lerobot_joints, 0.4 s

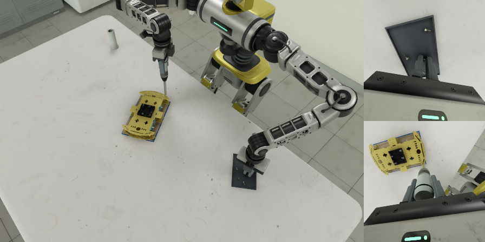R joints 95 34 -81 121 -81 98 -35, 338 -88 989, 0 0 -100, -84 -55 0, 35. L joints 64 86 -90 110 -102 66 -138, 330 419 780, 1 0 -100, -27 96 0, 9. Torso joints 375. Base. Camera 858 651 1822, -38 -46 -80, -76 65 -1
{"right_j1.pos": 94.6, "right_j2.pos": 33.9, "right_j3.pos": -80.6, "right_j4.pos": 120.7, "right_j5.pos": -80.5, "right_j6.pos": 98.4, "right_j7.pos": -35.3, "right_grip.pos": 31, "left_j1.pos": 63.6, "left_j2.pos": 85.9, "left_j3.pos": -90.3, "left_j4.pos": 109.9, "left_j5.pos": -101.8, "left_j6.pos": 65.5, "left_j7.pos": -138.0, "left_grip.pos": 8, "t1.pos": 375.1, "forward.pos": 0.0, "left.pos": 0.0, "turn_left.pos": 0.0}

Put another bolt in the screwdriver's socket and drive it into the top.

{"right_j1.pos": 94.7, "right_j2.pos": 33.8, "right_j3.pos": -80.5, "right_j4.pos": 120.8, "right_j5.pos": -80.4, "right_j6.pos": 98.4, "right_j7.pos": -35.2, "right_grip.pos": 22, "left_j1.pos": 65.4, "left_j2.pos": 84.9, "left_j3.pos": -88.1, "left_j4.pos": 107.6, "left_j5.pos": -99.5, "left_j6.pos": 69.0, "left_j7.pos": -140.1, "left_grip.pos": 8, "t1.pos": 375.2, "forward.pos": -0.1, "left.pos": 0.0, "turn_left.pos": 0.0}
